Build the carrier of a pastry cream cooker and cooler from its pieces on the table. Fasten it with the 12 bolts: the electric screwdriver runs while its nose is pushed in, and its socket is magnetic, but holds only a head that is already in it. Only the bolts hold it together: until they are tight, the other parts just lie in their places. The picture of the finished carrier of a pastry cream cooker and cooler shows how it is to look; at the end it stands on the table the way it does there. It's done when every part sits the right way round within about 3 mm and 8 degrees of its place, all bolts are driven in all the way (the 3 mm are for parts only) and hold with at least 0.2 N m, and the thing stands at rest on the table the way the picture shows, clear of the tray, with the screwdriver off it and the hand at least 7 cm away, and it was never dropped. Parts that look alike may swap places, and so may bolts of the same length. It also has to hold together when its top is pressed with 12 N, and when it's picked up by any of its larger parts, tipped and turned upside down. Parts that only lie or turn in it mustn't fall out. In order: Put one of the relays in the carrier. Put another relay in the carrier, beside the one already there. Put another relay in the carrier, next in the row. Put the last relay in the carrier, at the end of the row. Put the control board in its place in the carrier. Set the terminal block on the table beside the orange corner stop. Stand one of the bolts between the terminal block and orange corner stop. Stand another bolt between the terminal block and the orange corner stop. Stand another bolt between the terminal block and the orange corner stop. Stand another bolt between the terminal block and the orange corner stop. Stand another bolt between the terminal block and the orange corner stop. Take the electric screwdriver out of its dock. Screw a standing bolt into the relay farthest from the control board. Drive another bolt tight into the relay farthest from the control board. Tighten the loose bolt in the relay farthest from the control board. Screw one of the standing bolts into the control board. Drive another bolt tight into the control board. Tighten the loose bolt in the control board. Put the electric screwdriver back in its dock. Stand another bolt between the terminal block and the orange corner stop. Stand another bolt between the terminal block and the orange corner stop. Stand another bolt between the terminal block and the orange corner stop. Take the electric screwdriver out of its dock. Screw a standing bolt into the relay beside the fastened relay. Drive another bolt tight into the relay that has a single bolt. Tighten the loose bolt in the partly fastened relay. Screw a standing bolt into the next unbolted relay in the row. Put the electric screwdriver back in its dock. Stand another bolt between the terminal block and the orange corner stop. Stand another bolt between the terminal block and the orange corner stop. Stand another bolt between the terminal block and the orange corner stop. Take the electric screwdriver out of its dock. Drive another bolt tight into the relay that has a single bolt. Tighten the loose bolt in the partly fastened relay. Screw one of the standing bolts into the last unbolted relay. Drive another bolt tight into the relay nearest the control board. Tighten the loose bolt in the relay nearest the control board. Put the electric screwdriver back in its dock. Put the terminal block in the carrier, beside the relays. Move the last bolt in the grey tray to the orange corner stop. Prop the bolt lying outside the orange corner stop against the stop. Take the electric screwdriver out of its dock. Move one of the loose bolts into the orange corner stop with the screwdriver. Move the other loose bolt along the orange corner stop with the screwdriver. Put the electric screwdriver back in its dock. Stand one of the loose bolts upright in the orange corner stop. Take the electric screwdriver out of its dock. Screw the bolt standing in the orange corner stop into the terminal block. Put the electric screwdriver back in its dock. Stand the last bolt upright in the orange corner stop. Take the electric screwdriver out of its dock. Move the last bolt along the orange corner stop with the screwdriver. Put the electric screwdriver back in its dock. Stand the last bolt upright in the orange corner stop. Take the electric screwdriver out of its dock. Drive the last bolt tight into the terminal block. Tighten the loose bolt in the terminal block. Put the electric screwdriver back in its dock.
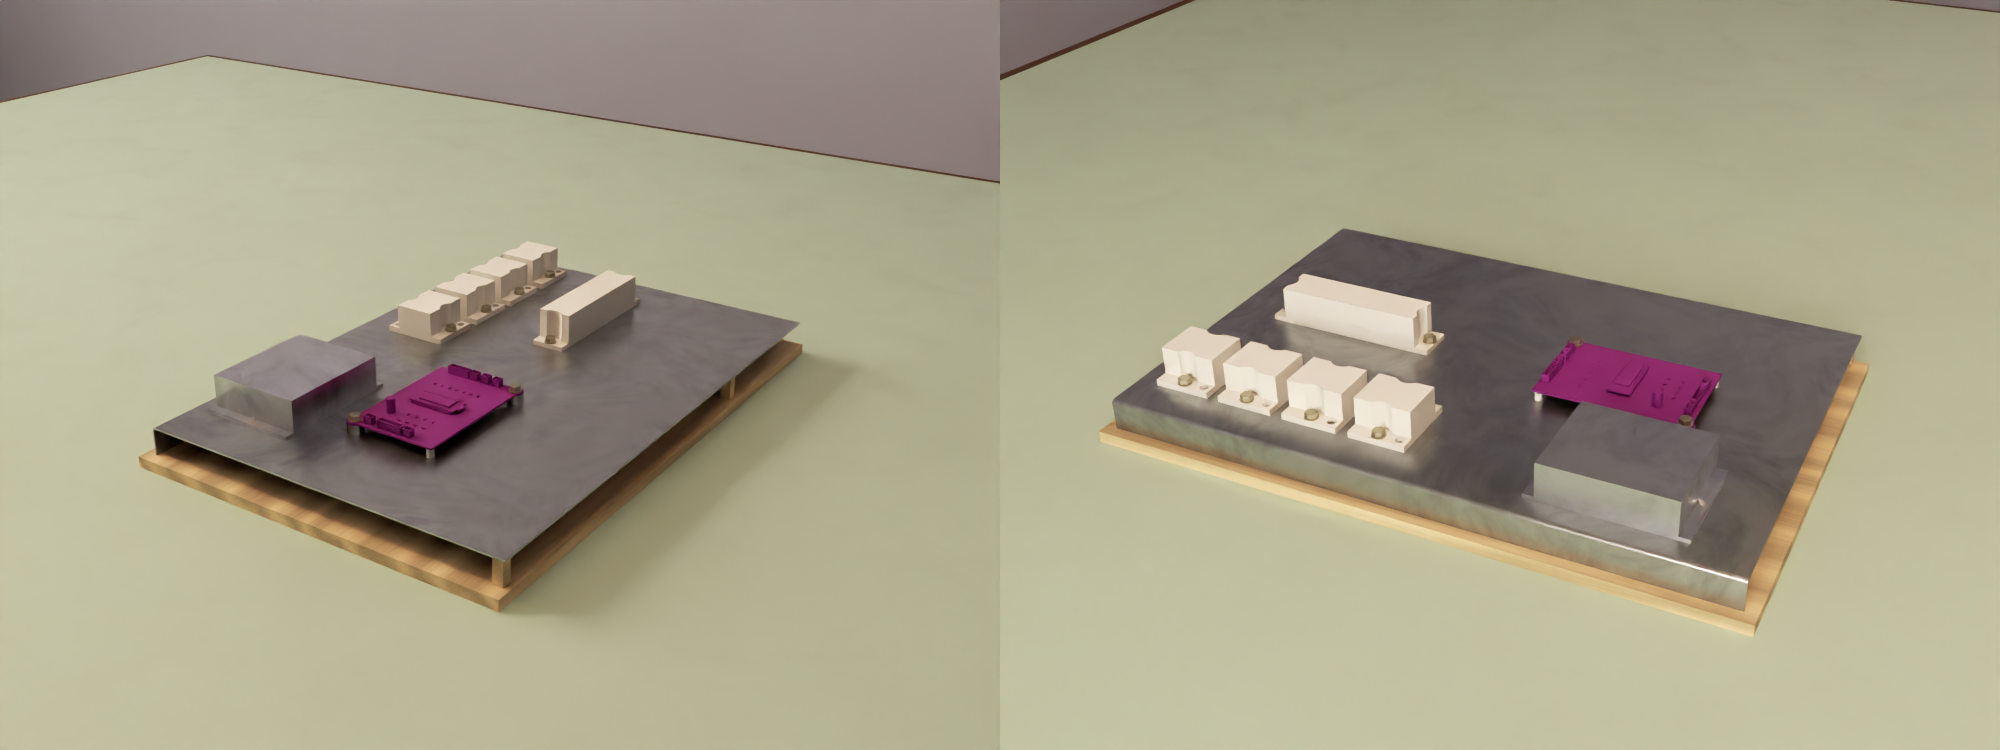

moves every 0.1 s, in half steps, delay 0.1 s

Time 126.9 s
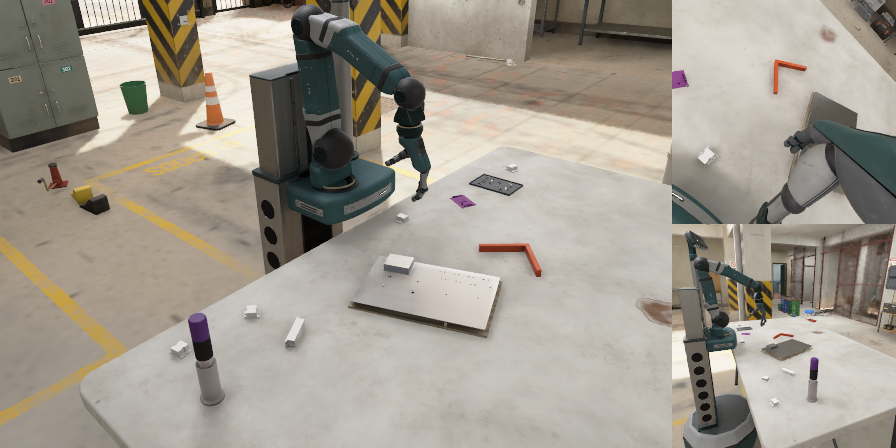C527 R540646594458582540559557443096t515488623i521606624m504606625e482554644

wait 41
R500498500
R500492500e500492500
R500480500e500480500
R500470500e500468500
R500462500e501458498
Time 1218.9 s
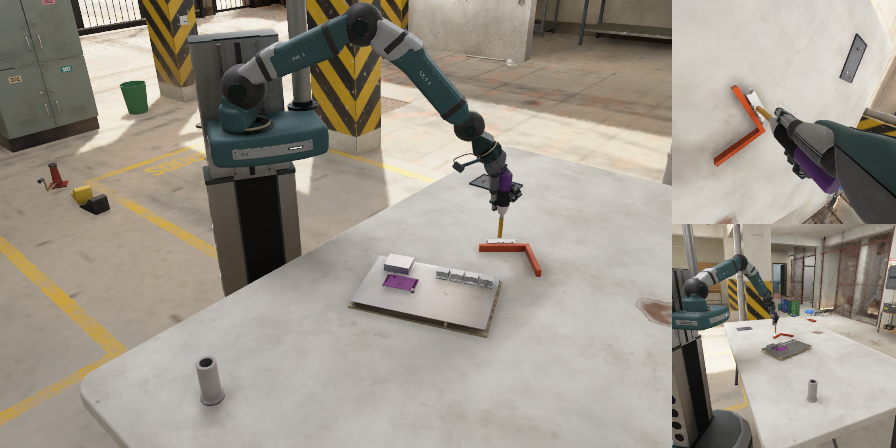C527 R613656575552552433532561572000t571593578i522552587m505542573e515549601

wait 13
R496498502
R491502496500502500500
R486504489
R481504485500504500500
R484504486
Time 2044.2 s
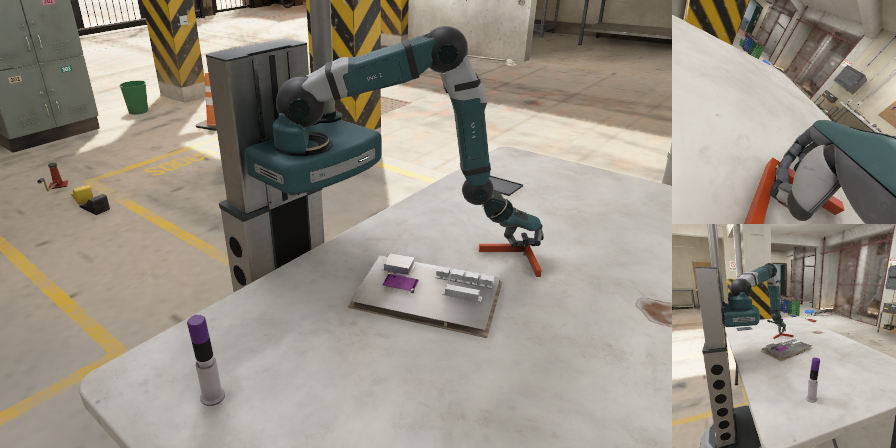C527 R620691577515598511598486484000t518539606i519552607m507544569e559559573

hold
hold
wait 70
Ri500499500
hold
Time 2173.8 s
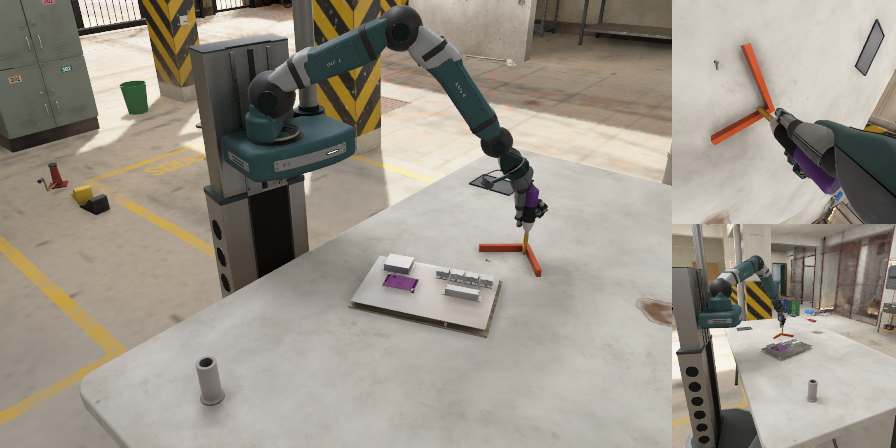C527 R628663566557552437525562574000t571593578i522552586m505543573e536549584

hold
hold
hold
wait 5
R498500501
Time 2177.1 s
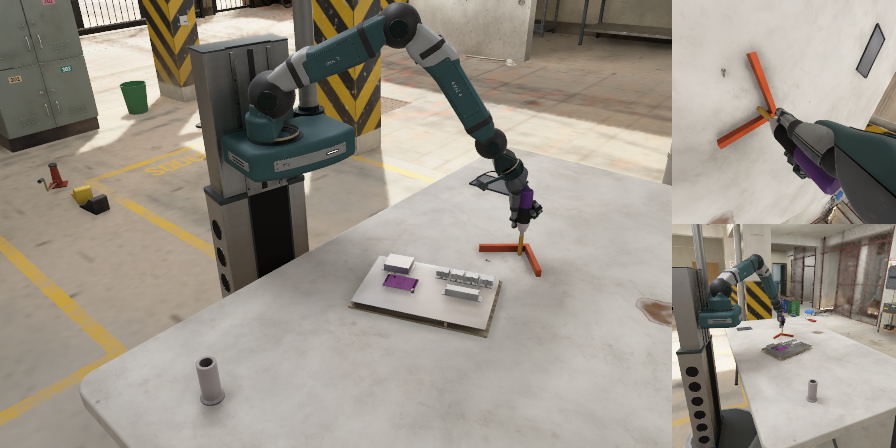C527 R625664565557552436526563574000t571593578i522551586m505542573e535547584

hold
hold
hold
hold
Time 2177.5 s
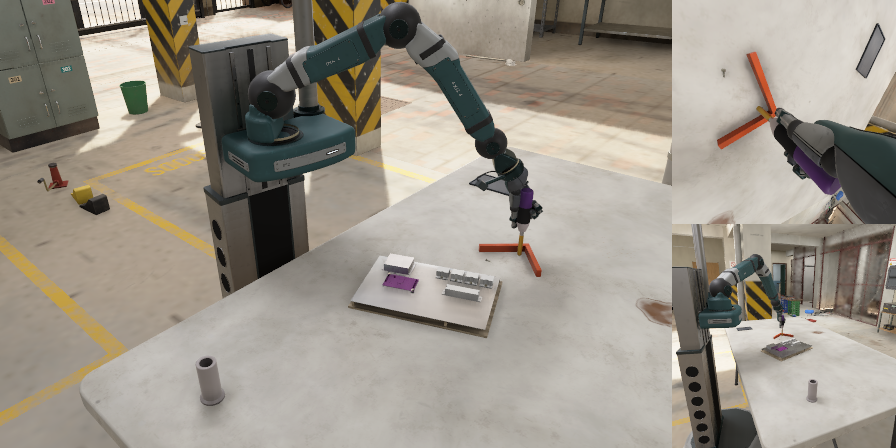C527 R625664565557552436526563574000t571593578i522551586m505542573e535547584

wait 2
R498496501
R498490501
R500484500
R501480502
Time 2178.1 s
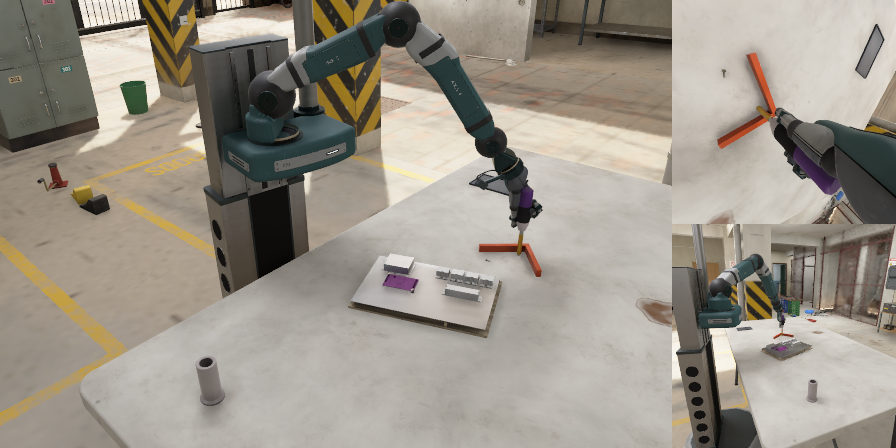C527 R624663565557552436525563574000t571593578i522551586m505542573e535547584

R501478502
R499476503
R498476501
R498478501
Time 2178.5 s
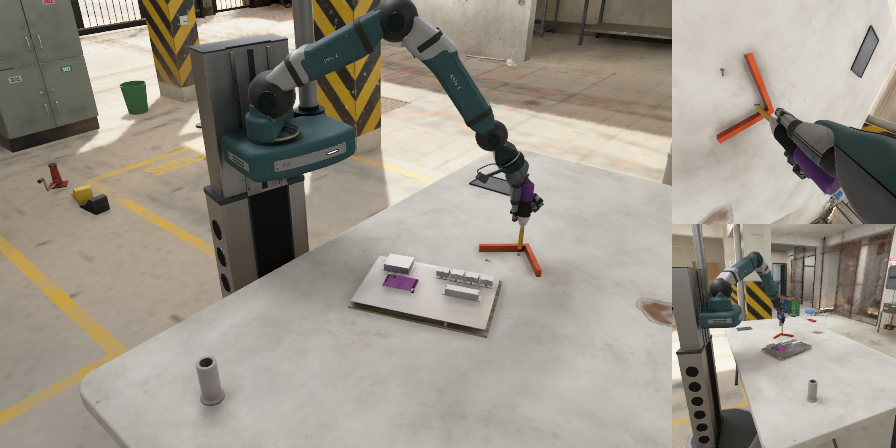C527 R624658565557552436525563574000t571593578i522551586m505542573e533544584

R500486500
hold
hold
R499498503
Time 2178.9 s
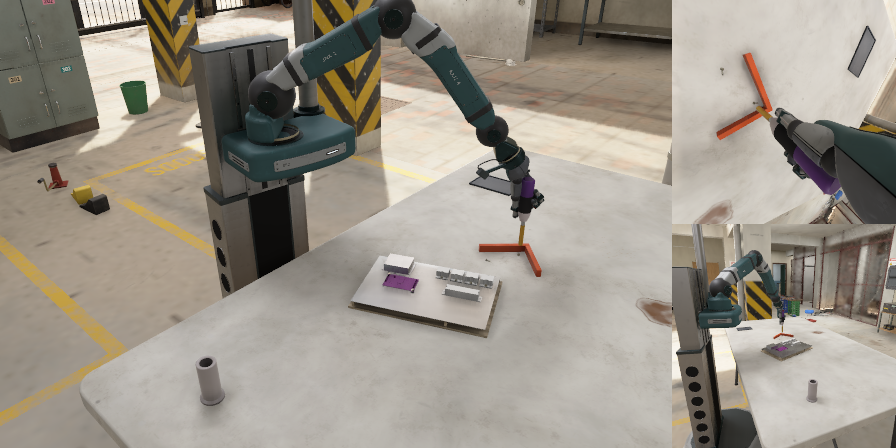C527 R624656565557552436526563574000t571593578i522551586m505542573e532542584

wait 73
R498500501502502499500
R496504502
R496508502
R498504501501500502500
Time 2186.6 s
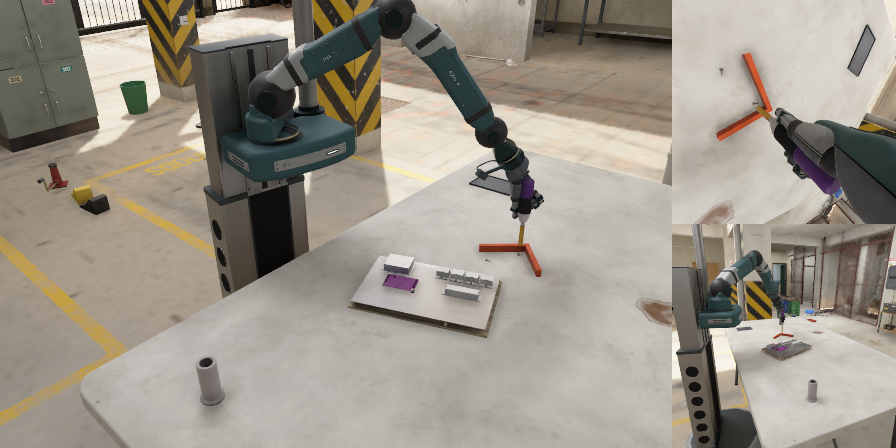C527 R624657565557552436527562574000t571593578i522551586m505542573e532542584

R499500503
R499498503
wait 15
R499502503
R499508503
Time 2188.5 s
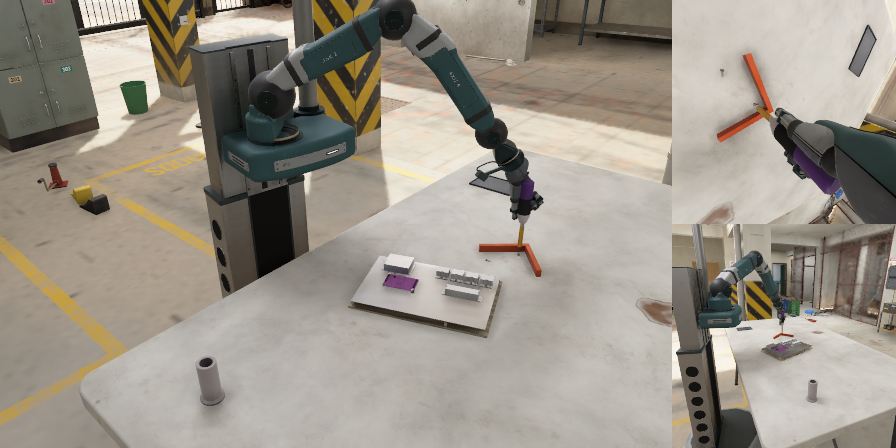C527 R624657565557552436526562574000t571593578i522551586m505542573e532543584

R499510503
R499510503
R499508503
R499504503
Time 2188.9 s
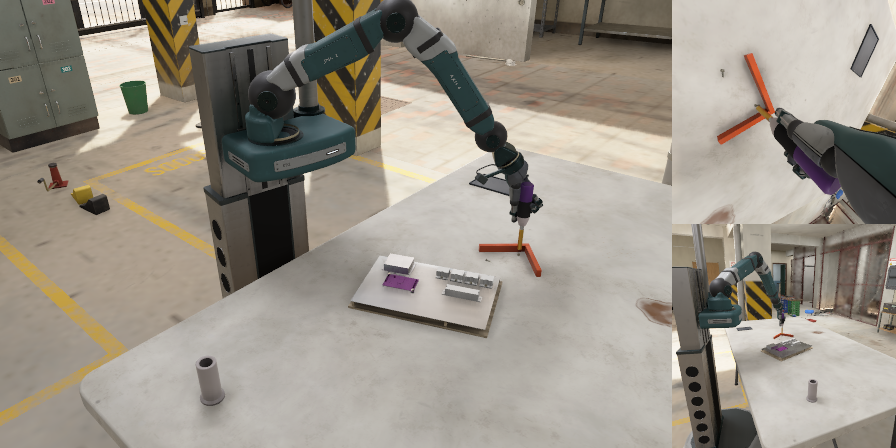C527 R624660565557552436526562574000t571593578i522551586m505542573e533544584

R499502503
hold
hold
hold
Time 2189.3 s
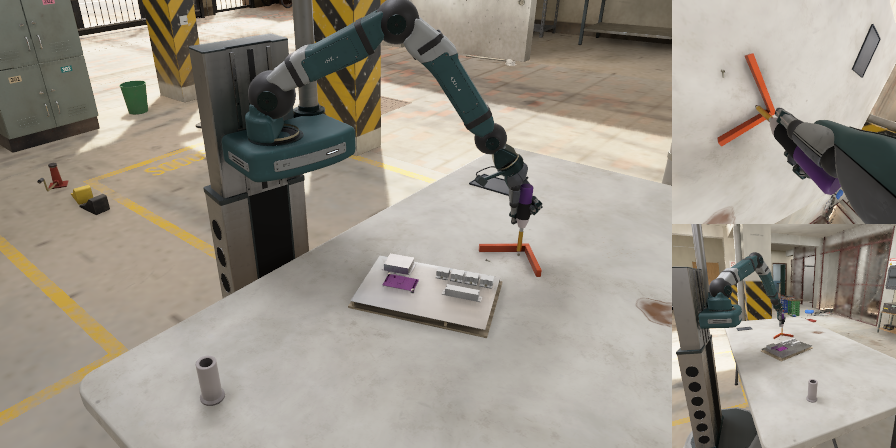C527 R624661565557552436526562574000t571593578i522551586m505542573e534545584

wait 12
R499500503
R500504504
R502508504
R501508502
R499506503
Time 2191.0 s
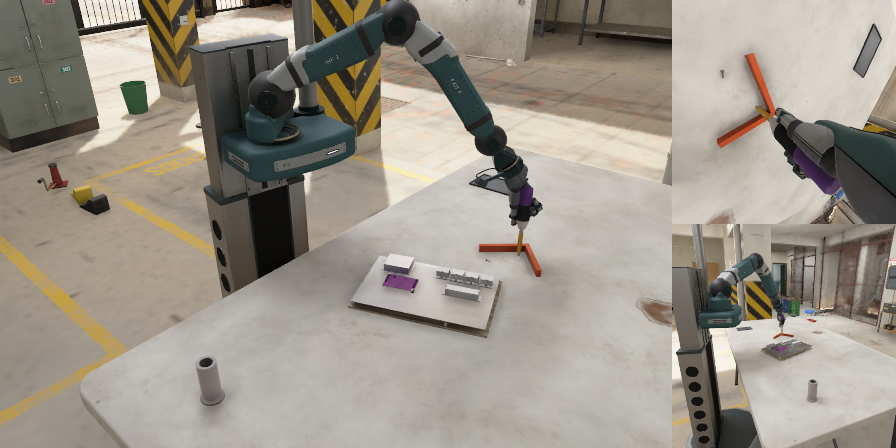C527 R624662565557552436526562574000t571593578i522551586m505542573e534546584

R499504503
R501502502
R501502502
hold
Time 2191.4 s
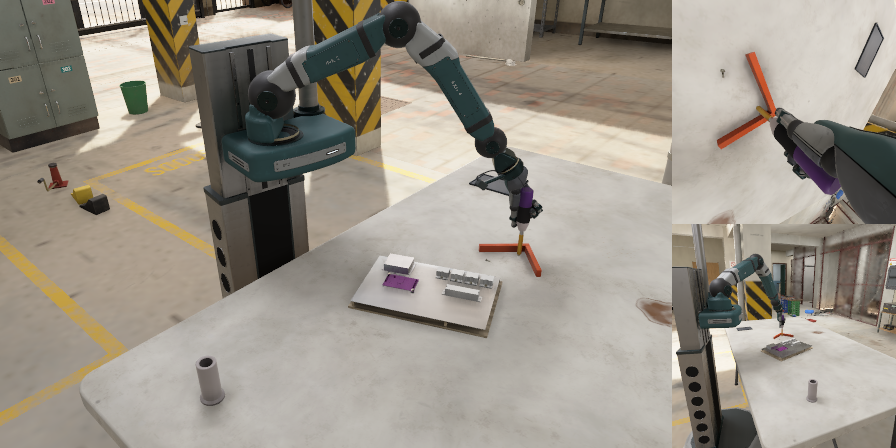C527 R624663565557552436526562574000t571593578i522551586m505542573e535547584

hold
hold
hold
hold
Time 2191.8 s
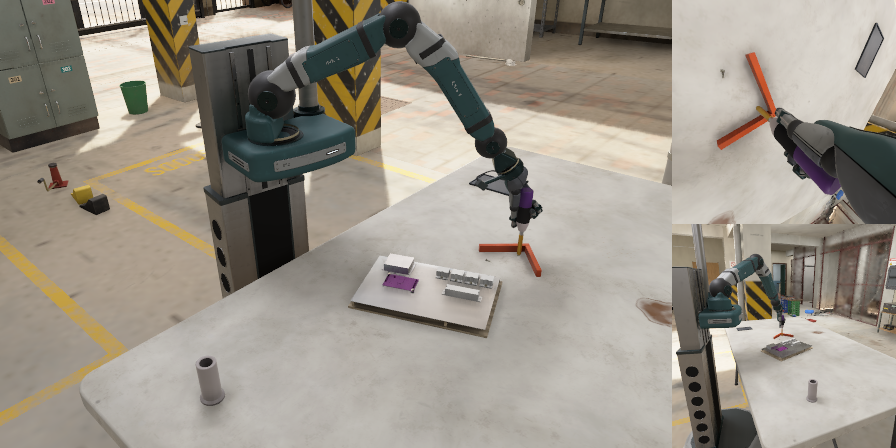C527 R624663565557552436526562574000t571593578i522551586m505542573e535547584

hold
hold
hold
hold
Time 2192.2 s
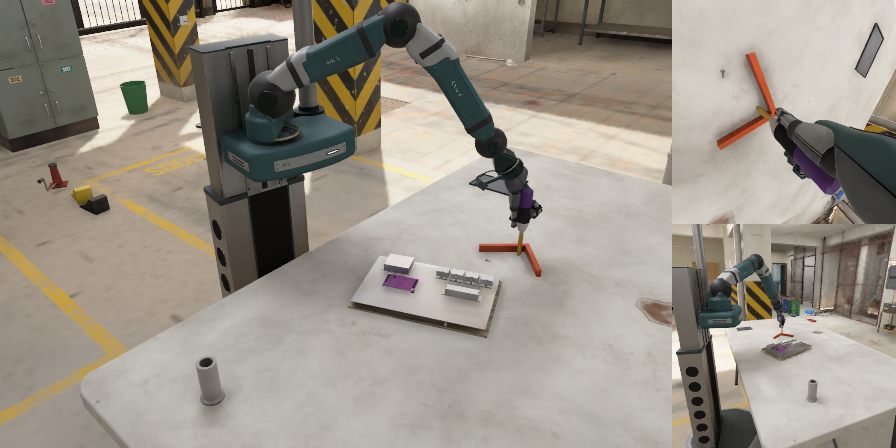C527 R624663565557552436526562574000t571593578i522551586m505542573e535547584

hold
hold
hold
R498500501
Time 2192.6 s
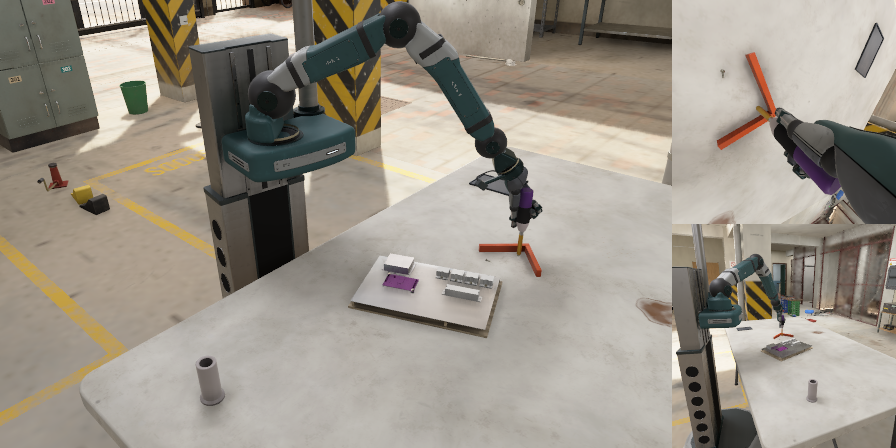C527 R624663565557552436526562574000t571593578i522551586m505542573e535547584

R497500499
R496500497
R496498495
R496496495502502499500
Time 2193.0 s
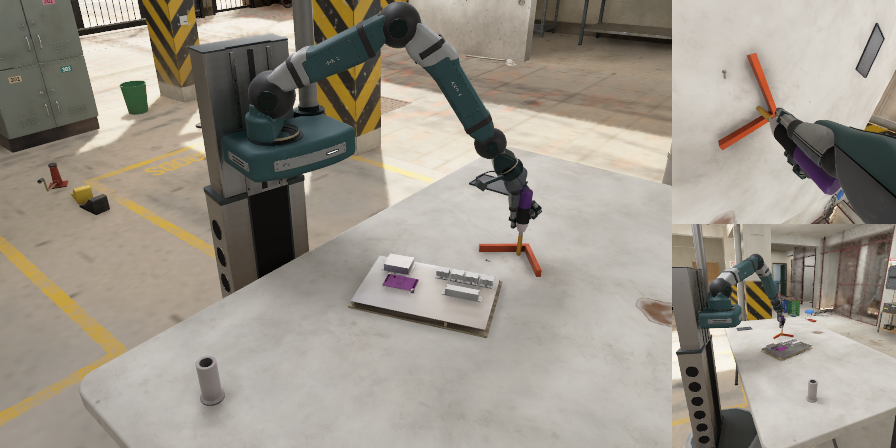C527 R624664565556552436526562574000t571593578i522551586m505542573e535547584

R496498497
R496498497
R495498494
R490498489501502502500
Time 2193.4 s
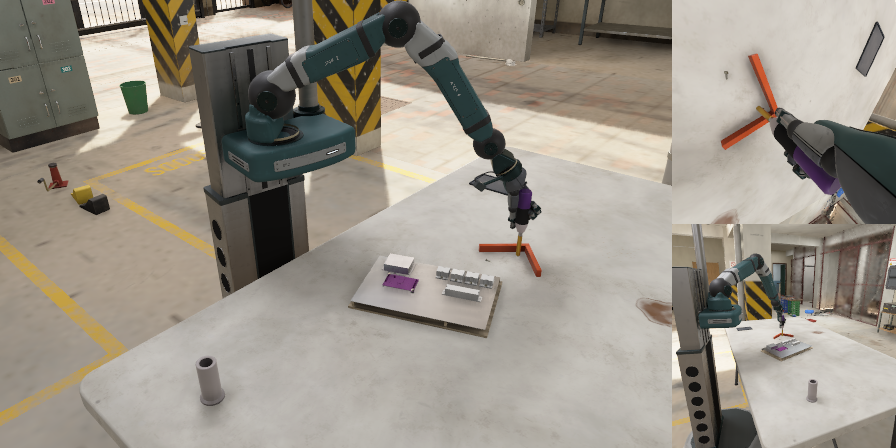C527 R623663563556552435527562574000t571593578i522551586m505542573e534547583

R489500487
R490500489500502500500
R491498491500502500500
R491498486
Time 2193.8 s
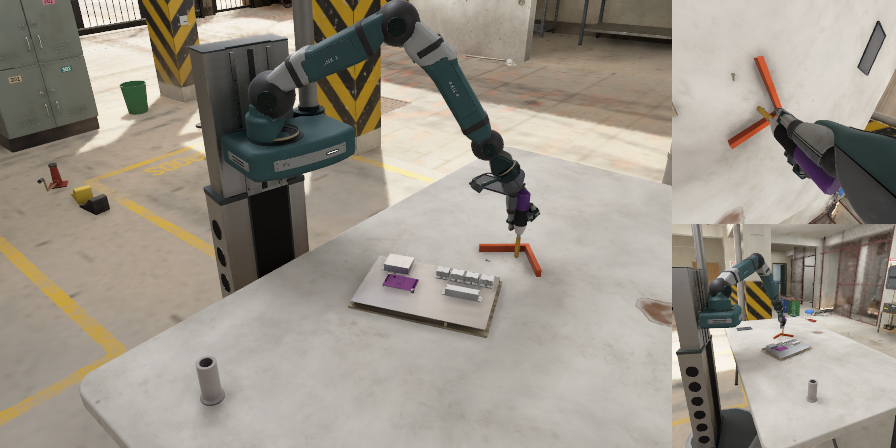C527 R621663561555552434529562573000t571593578i522551586m505542573e534546582

R490498485500502500500
R489498485500504500500
R489498485
R489498487501502502500
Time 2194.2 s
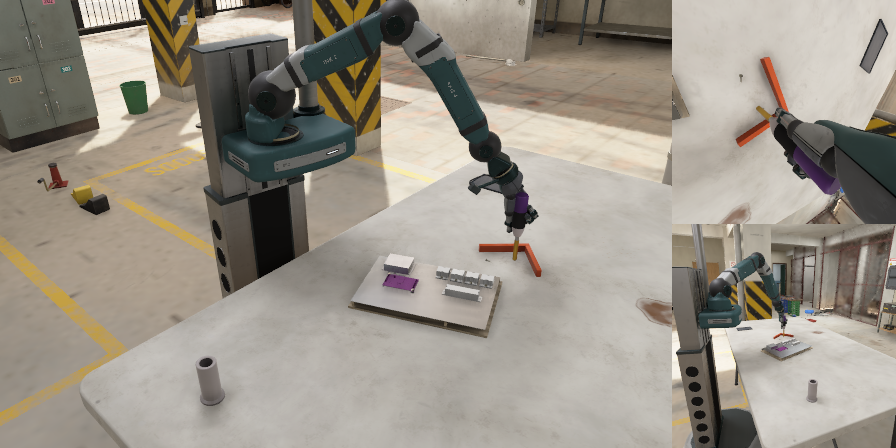C527 R619663558554552433530562572000t571593578i522551586m505542573e533545581

R489498487501504502500
R489498487
R489500485500502500500
R490500485500504500500
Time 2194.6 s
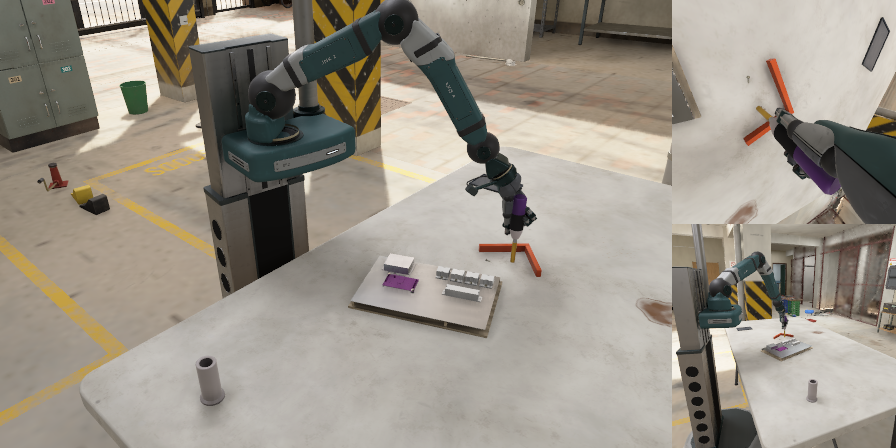C527 R617663555552552432531562572000t571593578i522551586m505542573e533544579

R491498486
R489496487501504502500
R489498487
R493498490500502500500
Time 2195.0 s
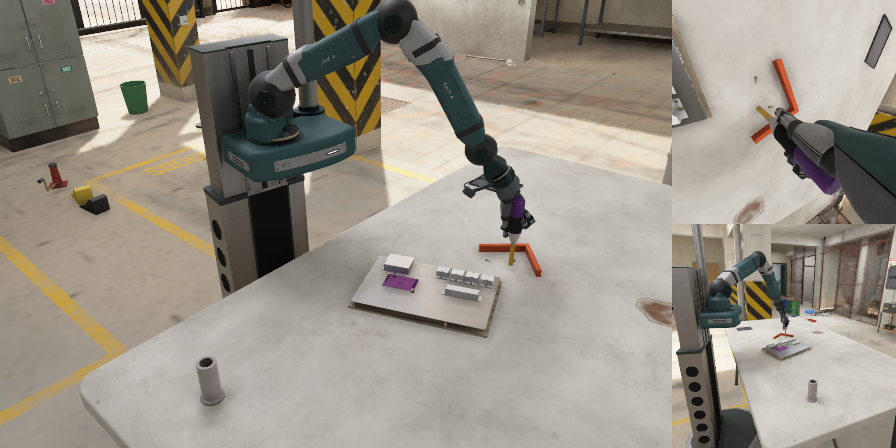C527 R614663551550552431533562571000t571593578i522551586m505542573e532544577

hold
R498498501
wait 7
R499496503
R501492502
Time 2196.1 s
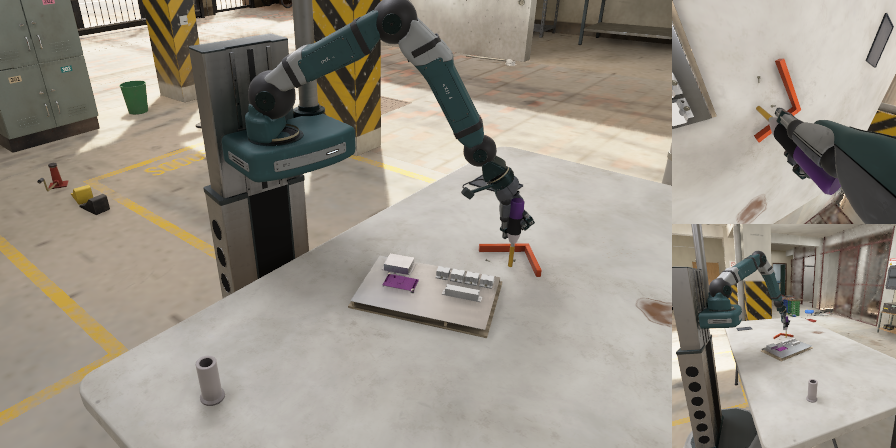C527 R614663550550552431533562571000t571593578i522551586m505542573e532543577

R501488502
R501484502
R499480503
R499476503
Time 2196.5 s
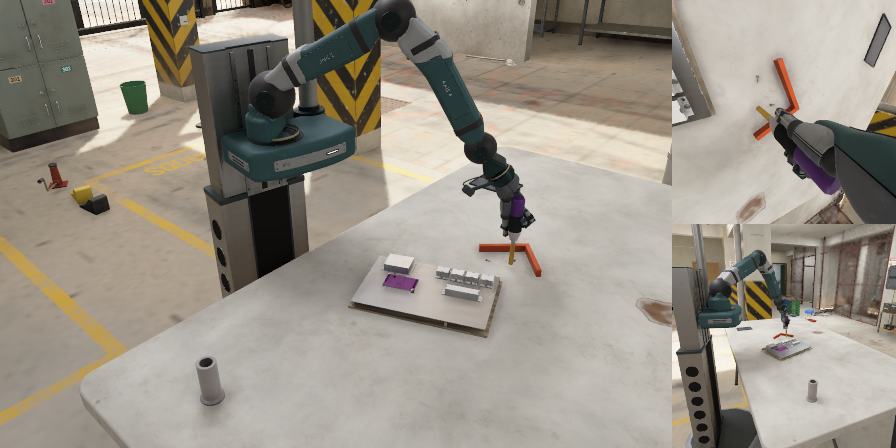C527 R614661550550552431533562571000t571593578i522551586m505542573e531542577

R501476502
R500478500
R500484500
hold
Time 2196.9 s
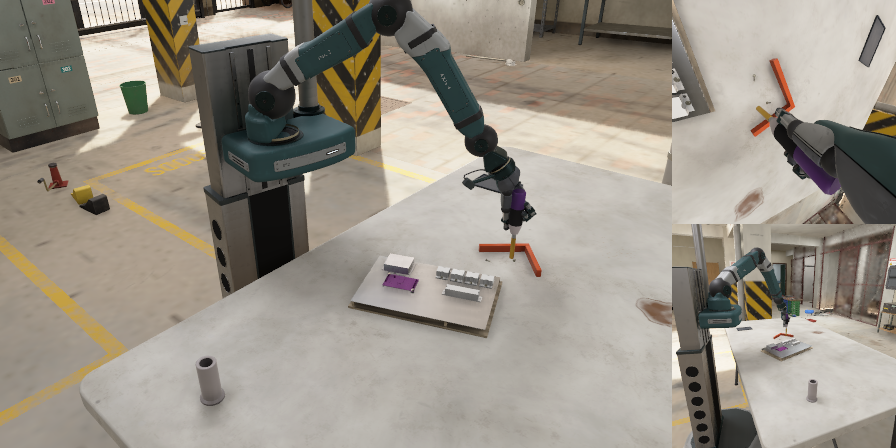C527 R614656550550552431533562571000t571593578i522551586m505542573e529538577

hold
hold
R499498503
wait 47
R502498504
R512494521503496501500
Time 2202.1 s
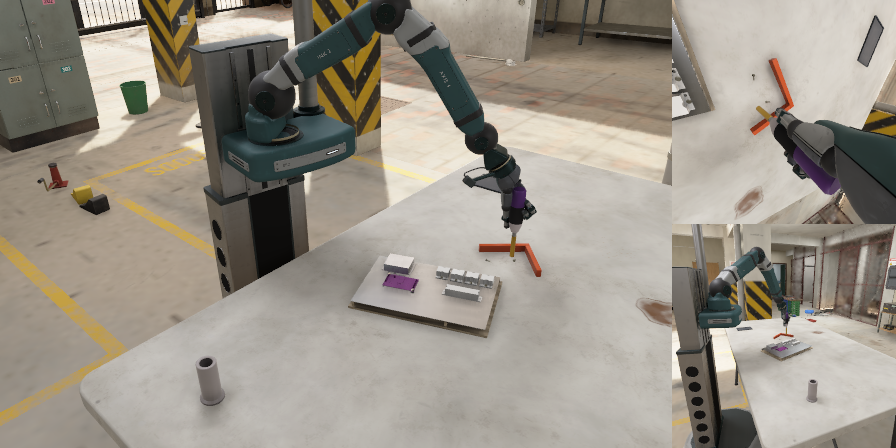C527 R614656550550552431533562571000t571593578i522551586m505542573e529538578

R524492537502494499500
R524500537502494499500
R514512529501494502500
R508510516
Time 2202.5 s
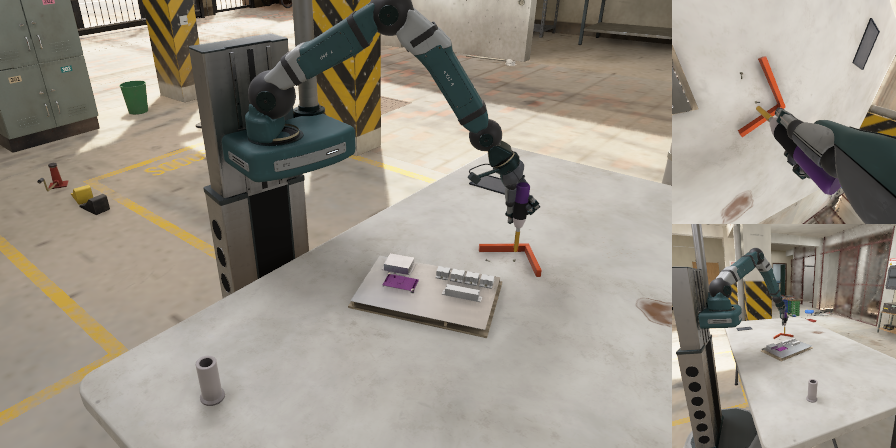C527 R619656557553552433530562572000t571593578i522551586m505542573e530540580

hold
hold
hold
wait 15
R499504503
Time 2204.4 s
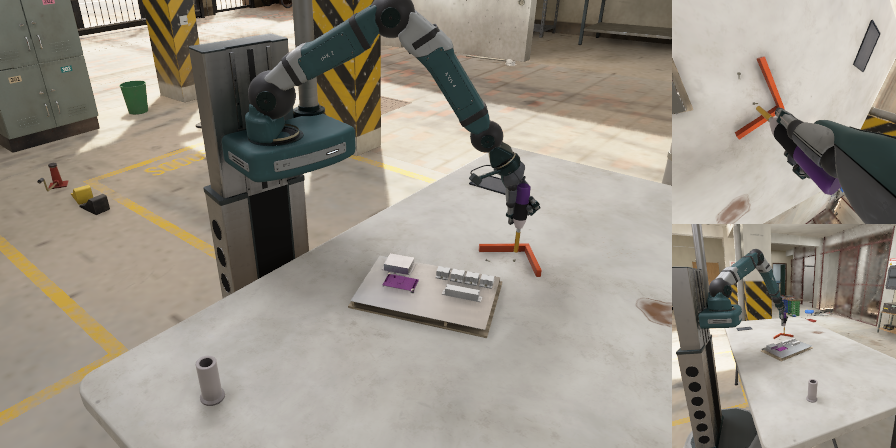C527 R619657557553552433530562572000t571593578i522551586m505542573e531541581

R499510503
R499512503
R497510504
R497508504
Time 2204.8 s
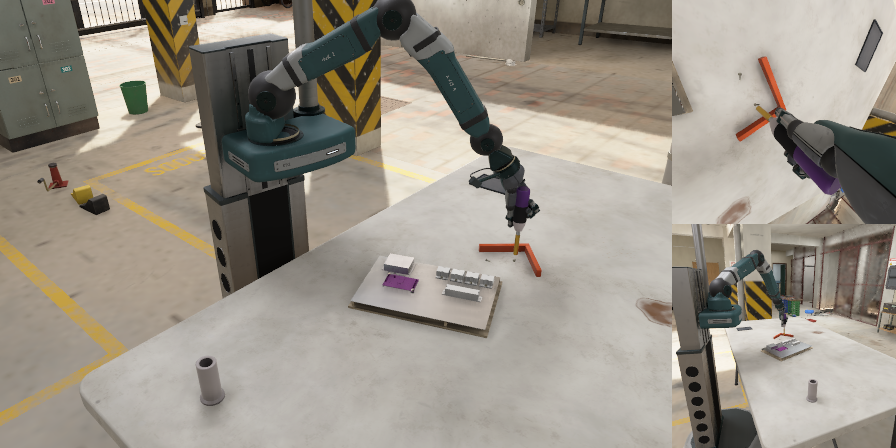C527 R619660558553552433530562572000t571593578i522551586m505542573e532542581

R497506504
hold
hold
hold
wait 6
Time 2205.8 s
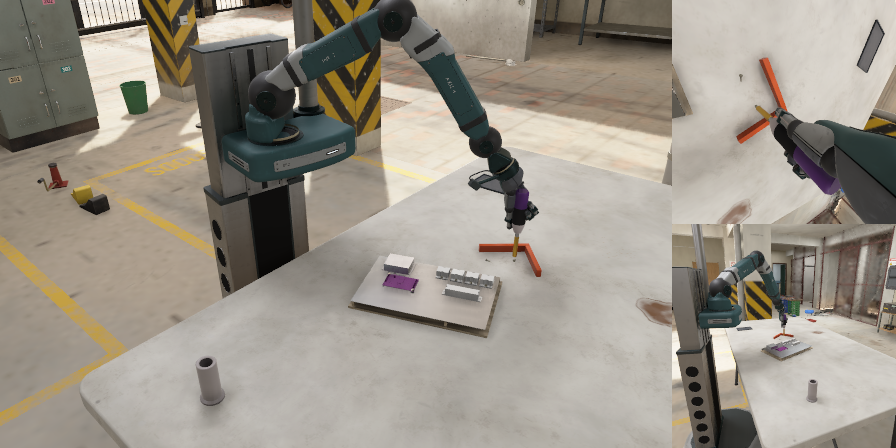C527 R619661558553552433530562572000t571593578i522551586m505542573e532543581

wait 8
R501502502
R501504502
R499506503
R499506503
R499506503
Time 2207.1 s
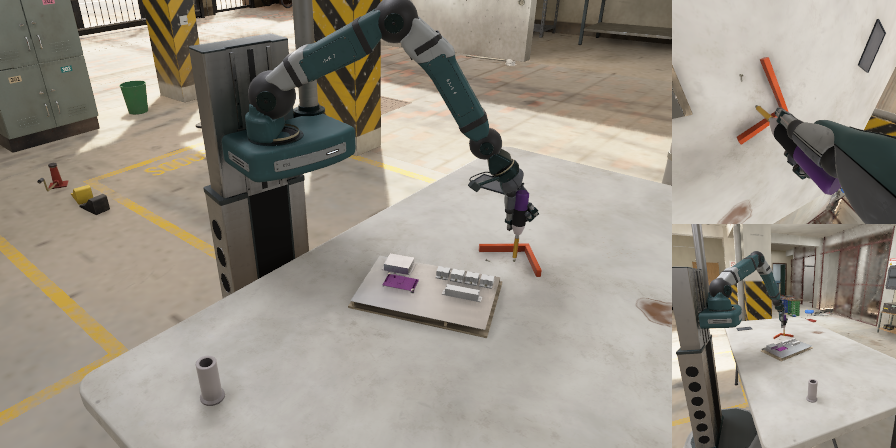C527 R619662558553552433530562572000t571593578i522551586m505542573e533544581

R499504503
R499504503
R499504503
hold
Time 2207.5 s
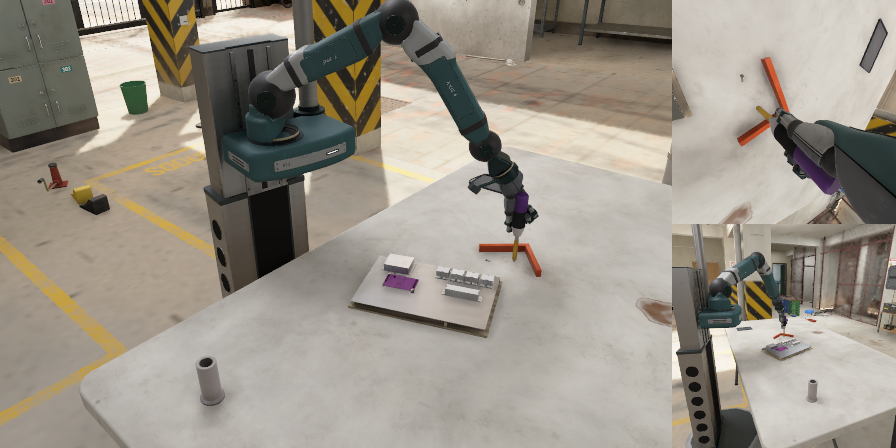C527 R619663558553552433530562572000t571593578i522551586m505542573e533545580

hold
hold
hold
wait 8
R499500503
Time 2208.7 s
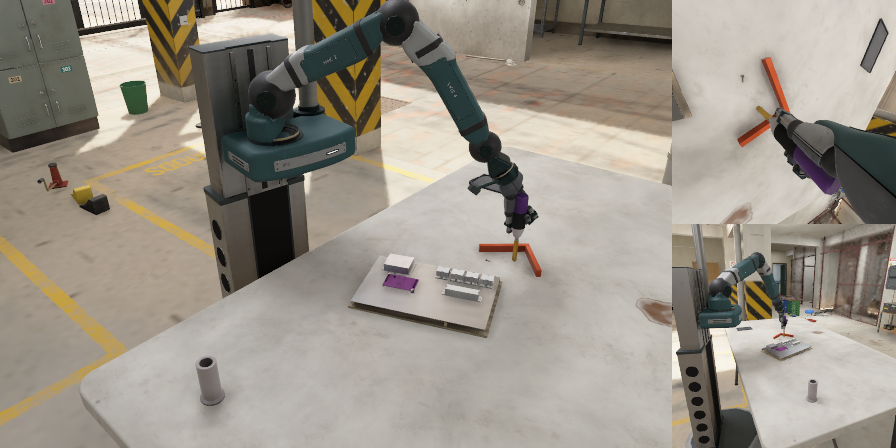C527 R619664558553552433530562572000t571593578i522551586m505542573e533545580

hold
hold
R500500500
hold
hold
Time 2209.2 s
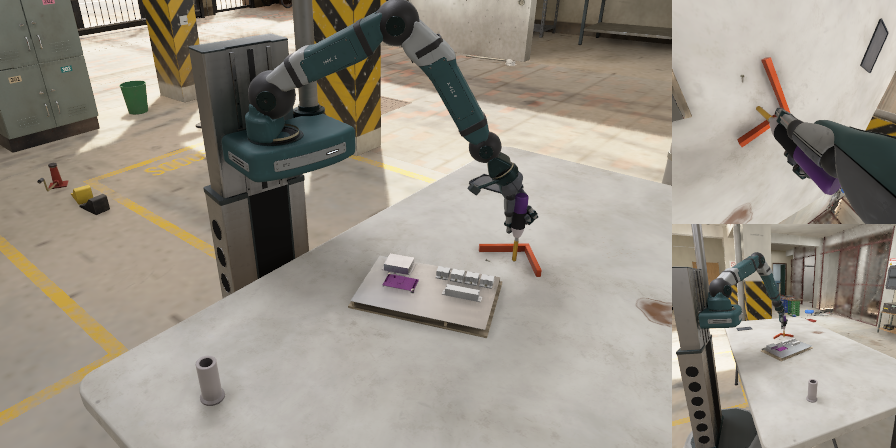C527 R619664558553552433530562573000t571593578i522551586m505542573e533545580

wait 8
R498500501
R497500499
R494500496
R493500495500502500500
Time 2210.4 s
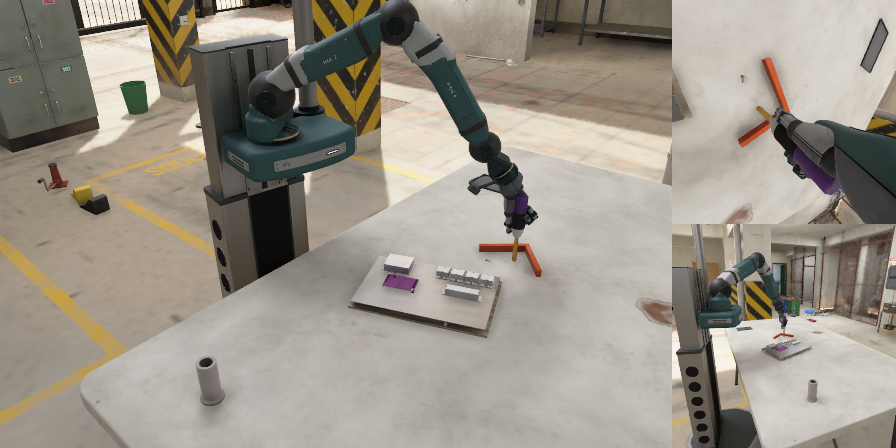C527 R619664558553552433530562572000t570593578i522551586m505542573e533545580

R495500494
R495500494
R491498491
R487498486500502500500
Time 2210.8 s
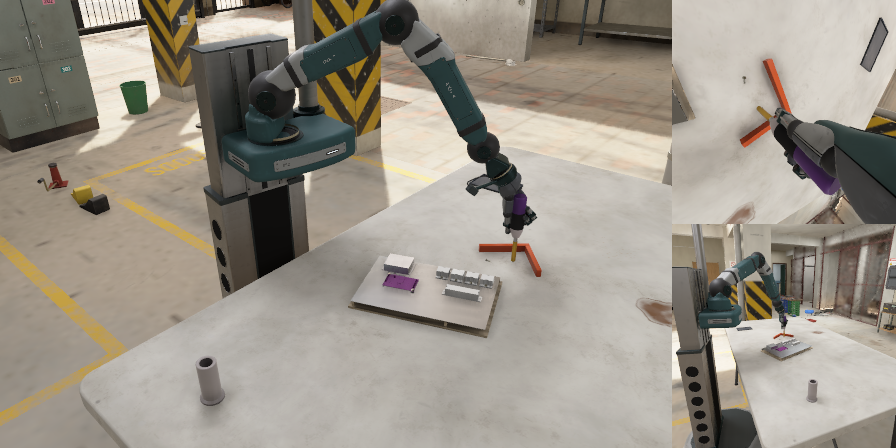C527 R617664557553552433531562572000t570593578i522551586m505542573e533545580

R486498485
R486498485500502500500
R486500485501502502500
R486500485501502502500
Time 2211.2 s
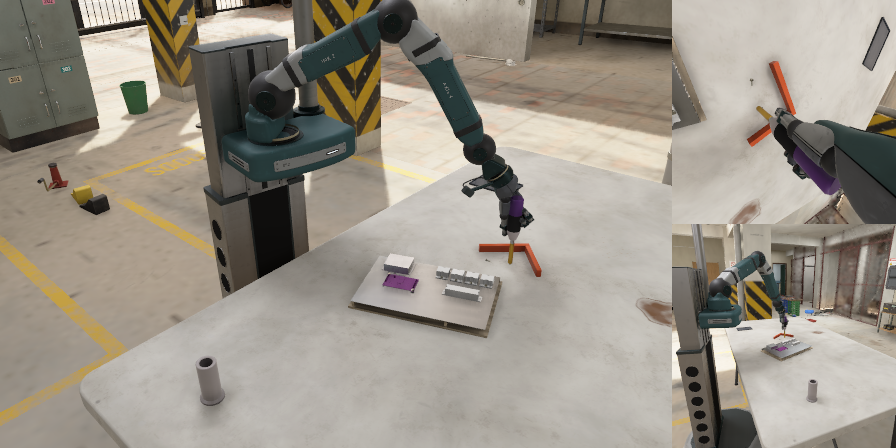C527 R615664554551552432533562572000t570593578i522551586m505542573e532544579

R488498484500502500500
R488498484500502500500
R488498484500502500500
R487498486500502500500
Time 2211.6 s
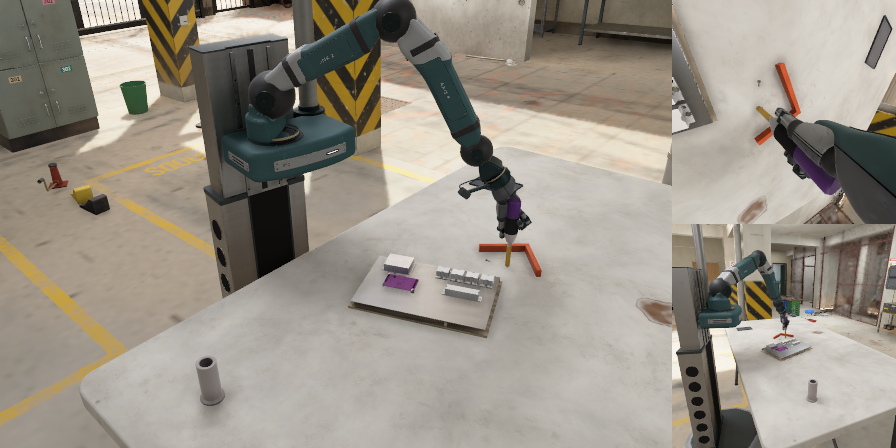C527 R612664550550552430534562571000t570593578i522551586m505542573e531542577

R490498494
R496498497
hold
hold
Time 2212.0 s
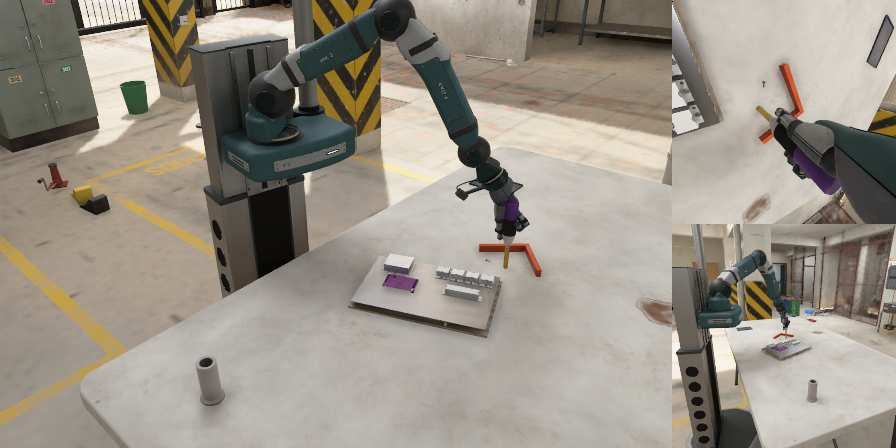C527 R610663549549552430535562570000t571593578i522551586m505542573e531542576

hold
hold
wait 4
R501494502
R501490502
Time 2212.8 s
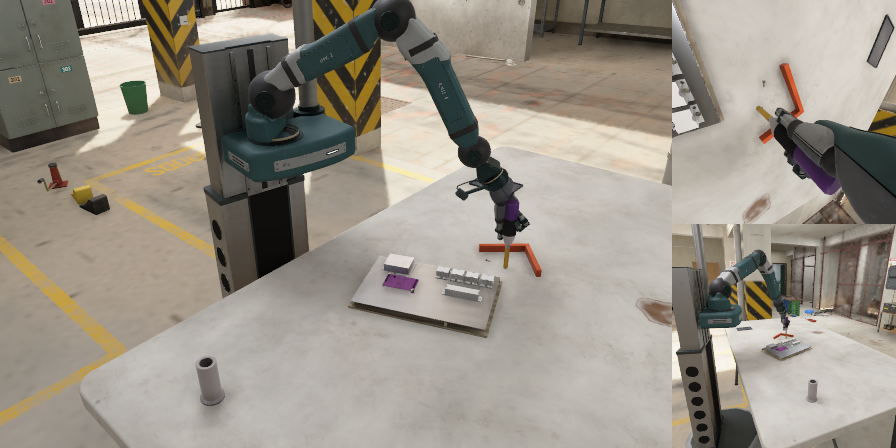C527 R610663549549552430535562570000t571593578i522551586m505542573e531542576

R499484503
R497480504
R498476501
R498476501
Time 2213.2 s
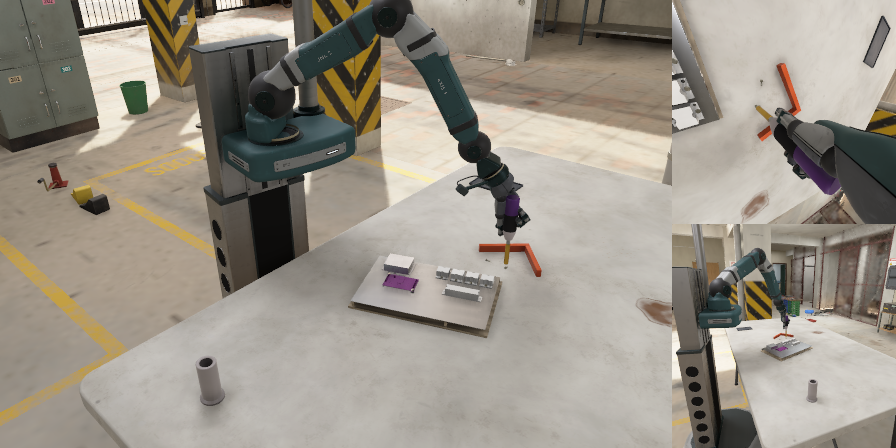C527 R610660549549552430535562570000t571593578i522551586m505542573e529540576

R500478500503502501500
R500482500
R500488500
hold
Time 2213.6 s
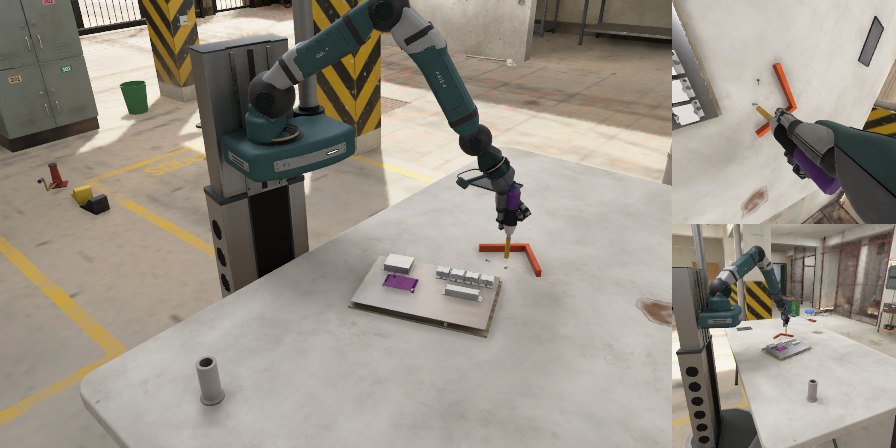C527 R610656549549552430535562570000t571593578i522551586m505542573e527537577

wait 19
E499499
E488497
E465492
E434486
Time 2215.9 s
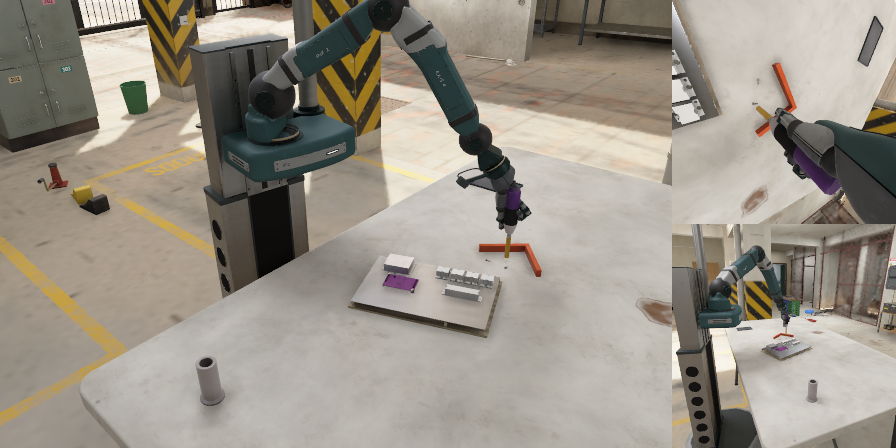C527 R610656549549552430535562570000t571593578i522551586m505542573e527537577

E403479
E376474
E357470
E346467
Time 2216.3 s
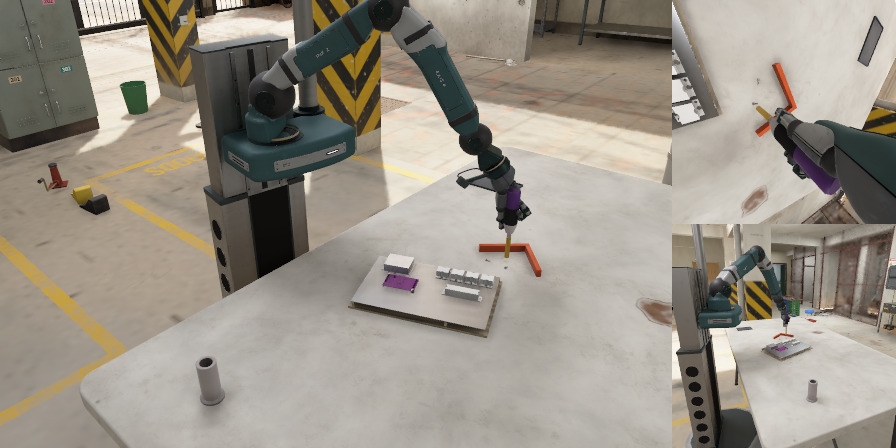C527 R610656549549552430535562570000t571593578i522551586m505542573e527537577

E345467
E353469
E371473
E396478
